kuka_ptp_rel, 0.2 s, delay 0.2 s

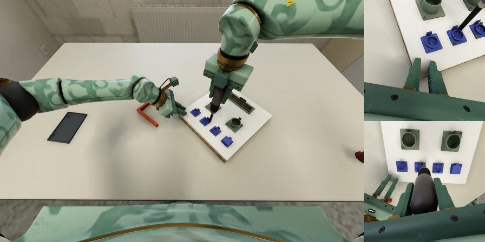R joints 118 32 -104 110 -108 96 -100, 464 -118 190, 0 0 -100, -57 -82 0, 34. L joints 86 31 -100 96 -101 38 -32, 512 -6 48, 11 -67 -74, -99 -16 0, 15. Torso joints 251. Base. Head 0 58. Camera 171 0 511, 53 0 -85, 0 -100 0

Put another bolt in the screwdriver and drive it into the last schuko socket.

R: PTP_REL {A1 0.34, A2 0.02, A3 0.13, A4 -0.02, A5 0.24, A6 0.29, A7 -0.19}
R: GRIP(0.0)
L: PTP_REL {A1 0.01, A2 0.01, A3 -0.01, A4 0.04, A5 -0.04, A6 -0.01, A7 0.05}
L: GRIP(14.7)
